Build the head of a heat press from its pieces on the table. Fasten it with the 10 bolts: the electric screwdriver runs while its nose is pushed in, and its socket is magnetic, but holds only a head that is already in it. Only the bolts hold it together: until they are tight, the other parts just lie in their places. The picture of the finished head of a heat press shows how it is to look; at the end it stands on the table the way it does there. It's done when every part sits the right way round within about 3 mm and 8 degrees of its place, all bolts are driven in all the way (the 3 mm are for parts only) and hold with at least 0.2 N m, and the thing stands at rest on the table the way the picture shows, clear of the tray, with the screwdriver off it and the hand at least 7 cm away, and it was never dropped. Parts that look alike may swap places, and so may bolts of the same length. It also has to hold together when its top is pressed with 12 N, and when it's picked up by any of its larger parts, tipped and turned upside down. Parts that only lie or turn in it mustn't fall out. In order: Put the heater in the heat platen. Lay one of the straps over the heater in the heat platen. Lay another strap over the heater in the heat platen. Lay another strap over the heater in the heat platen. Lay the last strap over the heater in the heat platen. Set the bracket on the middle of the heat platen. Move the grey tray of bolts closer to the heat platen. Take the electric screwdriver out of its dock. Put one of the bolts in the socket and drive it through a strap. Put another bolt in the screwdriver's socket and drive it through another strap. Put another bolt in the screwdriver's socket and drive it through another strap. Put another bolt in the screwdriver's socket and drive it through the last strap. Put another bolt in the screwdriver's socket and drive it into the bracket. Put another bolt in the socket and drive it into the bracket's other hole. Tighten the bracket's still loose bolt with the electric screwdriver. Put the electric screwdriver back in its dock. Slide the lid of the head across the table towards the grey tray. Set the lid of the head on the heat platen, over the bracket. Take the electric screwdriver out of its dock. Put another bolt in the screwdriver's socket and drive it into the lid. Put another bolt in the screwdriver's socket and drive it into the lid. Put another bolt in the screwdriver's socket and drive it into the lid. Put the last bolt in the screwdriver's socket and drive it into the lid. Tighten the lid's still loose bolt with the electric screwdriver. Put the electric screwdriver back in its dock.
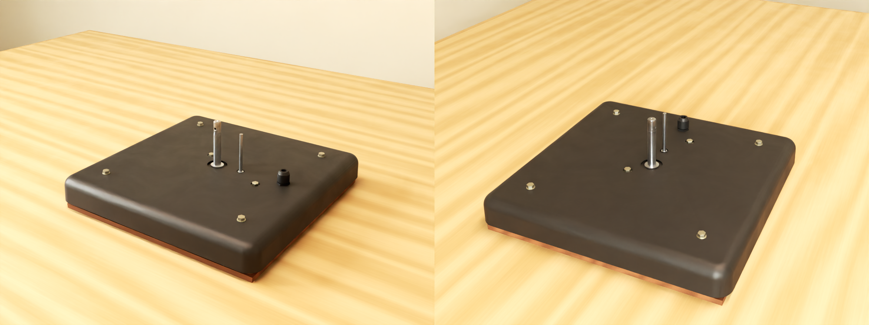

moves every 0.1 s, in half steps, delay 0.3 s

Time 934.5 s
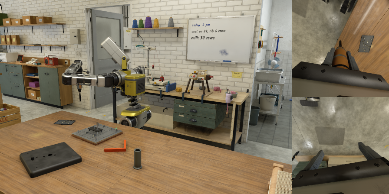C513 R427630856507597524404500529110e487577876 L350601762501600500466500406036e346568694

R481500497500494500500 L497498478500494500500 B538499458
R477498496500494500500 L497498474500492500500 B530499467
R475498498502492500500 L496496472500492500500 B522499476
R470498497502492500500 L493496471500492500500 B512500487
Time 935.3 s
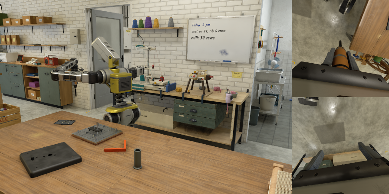C513 R422630883512597523411500546110e485578890 L329601805500600499450499413036e310569739

R478500495500494500500 L494498479500494500500 B502500522
R481500497500496500500 L495498481500494500500 B502500527
R481500496500494500500 L496498480500494500500 B502500533
R481500496500494500500 L498498480500496500500 B502500538
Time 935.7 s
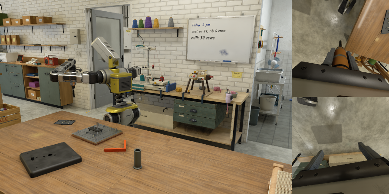C513 R412630881509597524407500537110e475578892 L327601795500600500458500409036e312569729

R481500493500496500500 L499498480500496500500 B502500544
R483500492500496500500 L499498482500496500500 B502500549
R485500494500494500500 L500498482500496500500 B502500553
R486500493 L501496484500496500500 B503500557
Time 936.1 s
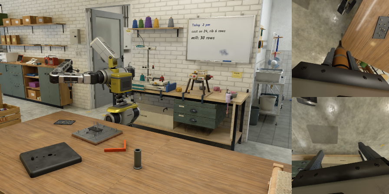C513 R396630878506597525403500524110e457579896 L324601781500600500471500404036e318570713

R486500492500496502500 L502496484500496500500 B503500562
R486500492500496502500 L500498486500496500500 B503501566
R489498491500496500500 L503498486500496500500 B503501569
R491498493 L504498486500496500500 B503500572
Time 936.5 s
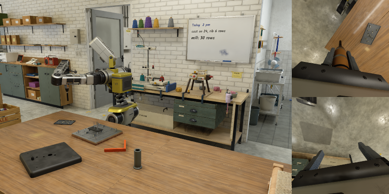C513 R375630869501597526400500505110e432579898 L324601759500600500490500400036e330570692

R493500495500498500500 L504498491 B503500575
R493500494500496500500 L504498493498498500500 B504500577
R494500492 L505498491498498499500 B504500579
R494500493 L505498493500498500500 B504500581
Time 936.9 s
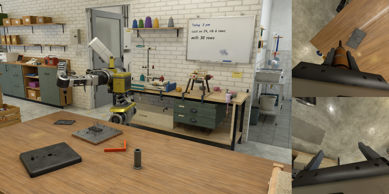C513 R352630853495597525402500481110e401579894 L329601734500600500515500401036e351570670

R498500495499498502500 L505498494 B503501582
R498500495 L503498495500498500500 B503501583
L502498497 B504500584
R498500499 L500498500500498500500 B504500584
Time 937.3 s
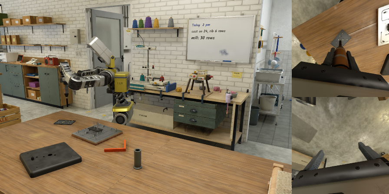C513 R335630833490597523409500459110e369579882 L339601712501600500536499407036e378571653

B504500583
B504500581
R503500503 L499498501 B504500580
R501500504 L497498503500502500500 B503500579
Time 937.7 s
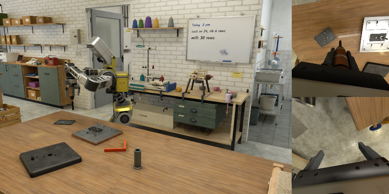C513 R319630802483597519425500433110e342579863 L359601688500600500563500422036e411571643

R501500504 L497498502 B503501577
R502498506500502500500 L497496502 B503501574
R499500507 L494498501500502500500 B504500572
R498500510500502500500 L491498504 B503500569
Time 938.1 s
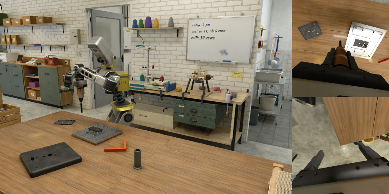C513 R314630774479597514444500417110e320579838 L381601673500600500580500440036e442571643

R497500512500504500500 L489498505500504500500 B503500565
R498500513 L489498504 B503500560
R498500513500502500500 L486498502500504500500 B503500556
R495500514500504500500 L486498502 B502500552
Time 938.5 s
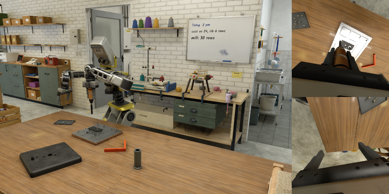C513 R315630749476597509463500407110e307579813 L402601665500600501591500459036e468571648

R497500513500504500500 L486498503500504500500 B502500547
R496500515500504500500 L486498502498504500500 B502500542
R492500517500504500500 L484498500498504500500 B502500537
R492500517500504500500 L482498500500504500500 B501500532
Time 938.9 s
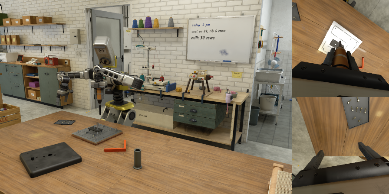C513 R318630734475597506476500403110e301579794 L416601662500600501596500471036e485570655

R493500517500504500500 L482496501500504500500 B501500526
R493500516500506500500 L482496501500506500500 B501500520
R493500518500506500500 L482498499500506500500 B501500515
R492500518500504500500 L480500498500504500500 B500500509
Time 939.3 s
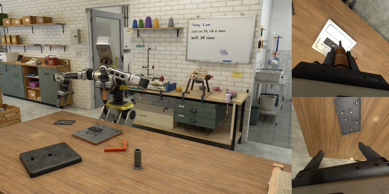C513 R322630723475597503486500401110e298579782 L426601661500600500598500481036e494570661

R492500518500504500500 L480498500500504500500
R490500518500506500500 L482496502500506500500
R492500514 L486498500
R498500508500502500500 L492498500
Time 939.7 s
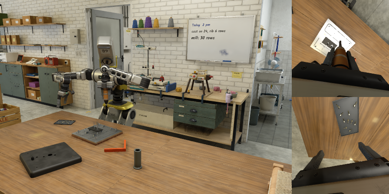C513 R323630722475597503487500401110e297579780 L427601660500600500598500482036e495570662

R500500502
L498498500
R498500500
hold
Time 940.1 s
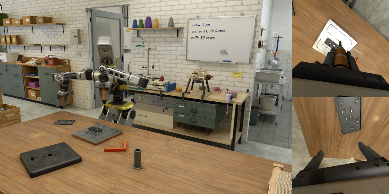C513 R321630725475597504484500401110e296579783 L424601661500600500598500479036e492570661

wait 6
R500502500 L500500500
R500510500 L500508500
R500522500e500524500 L500520500e500524500
R500528500 L500526500
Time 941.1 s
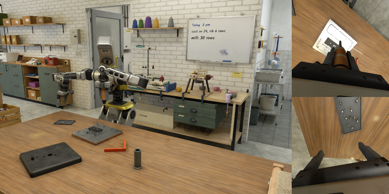C513 R321630725475597504484500401110e296579783 L424601661500600500598500479036e492570661

R500520500e500522500 L500516500e498522500
hold
R500500502
hold
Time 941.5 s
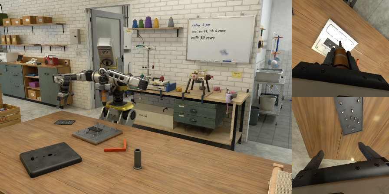C513 R321634725475597504484500401110e296583783 L424605661500600500598500479036e492574661

hold
hold
hold
hold
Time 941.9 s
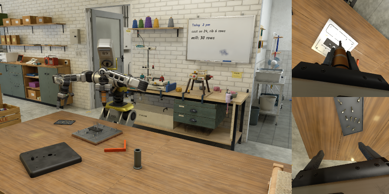C513 R321635725475597504484500401110e296584783 L424606661500600500598500479036e492575661

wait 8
E491502
E468510
E438521
E418528
E419528
E443519
